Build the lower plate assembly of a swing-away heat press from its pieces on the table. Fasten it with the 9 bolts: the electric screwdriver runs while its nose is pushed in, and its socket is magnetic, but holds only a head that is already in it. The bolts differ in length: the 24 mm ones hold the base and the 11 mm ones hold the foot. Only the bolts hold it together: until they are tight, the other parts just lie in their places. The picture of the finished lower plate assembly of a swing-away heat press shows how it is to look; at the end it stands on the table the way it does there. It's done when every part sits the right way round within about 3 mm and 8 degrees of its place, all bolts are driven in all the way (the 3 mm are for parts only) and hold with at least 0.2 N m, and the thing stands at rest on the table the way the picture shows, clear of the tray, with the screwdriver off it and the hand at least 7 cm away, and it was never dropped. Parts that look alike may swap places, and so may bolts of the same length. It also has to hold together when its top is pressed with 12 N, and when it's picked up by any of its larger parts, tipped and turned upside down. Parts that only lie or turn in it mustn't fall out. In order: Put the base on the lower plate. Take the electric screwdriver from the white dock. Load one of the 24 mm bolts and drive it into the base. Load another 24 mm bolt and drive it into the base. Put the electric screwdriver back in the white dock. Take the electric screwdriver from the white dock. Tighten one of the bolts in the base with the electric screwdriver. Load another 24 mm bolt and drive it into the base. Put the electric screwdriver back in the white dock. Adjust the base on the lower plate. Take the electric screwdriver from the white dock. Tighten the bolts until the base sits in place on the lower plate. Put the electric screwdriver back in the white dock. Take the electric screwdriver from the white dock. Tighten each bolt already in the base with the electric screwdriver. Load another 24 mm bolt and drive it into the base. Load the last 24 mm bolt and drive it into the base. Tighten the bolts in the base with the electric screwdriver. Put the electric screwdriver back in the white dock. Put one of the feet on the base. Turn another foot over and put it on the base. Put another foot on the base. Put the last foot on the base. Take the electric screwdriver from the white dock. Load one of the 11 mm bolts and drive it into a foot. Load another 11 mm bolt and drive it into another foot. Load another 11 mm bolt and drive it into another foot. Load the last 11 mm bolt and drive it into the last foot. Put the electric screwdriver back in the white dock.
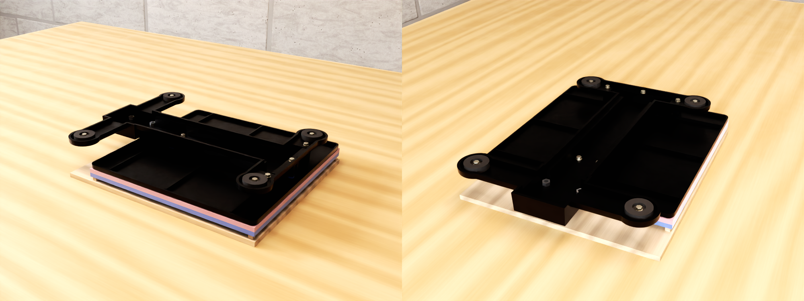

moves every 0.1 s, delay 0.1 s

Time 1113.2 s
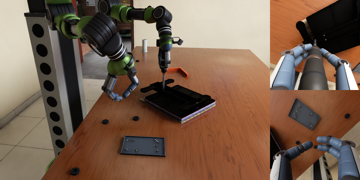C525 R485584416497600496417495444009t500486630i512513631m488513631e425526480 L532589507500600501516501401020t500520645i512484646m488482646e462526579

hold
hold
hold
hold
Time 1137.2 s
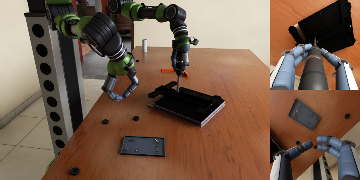C525 R485584416497600496417495444009t500486630i512513631m488513631e425526480 L546586489500600502532502405020t500520645i512484646m488482646e477522564

hold
hold
hold
hold
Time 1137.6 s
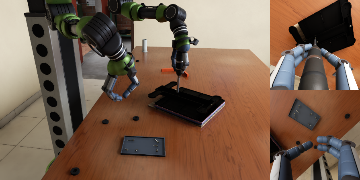C525 R485584416497600496417495444009t500486630i512513631m488513631e425526480 L546586489500600502532502405020t500520645i512484646m488482646e477522564

hold
hold
hold
hold
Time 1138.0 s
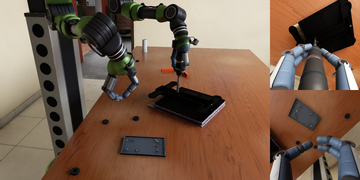C525 R485584416497600496417495444009t500486630i512513631m488513631e425526480 L546586489500600502532502405020t500520645i512484646m488482646e477522564

hold
hold
hold
hold
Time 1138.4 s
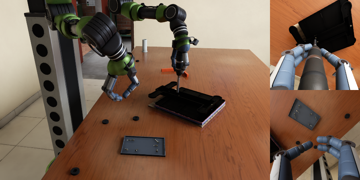C525 R485584416497600496417495444009t500486630i512513631m488513631e425526480 L546586489500600502532502405020t500520645i512484646m488482646e477522564

hold
hold
hold
hold
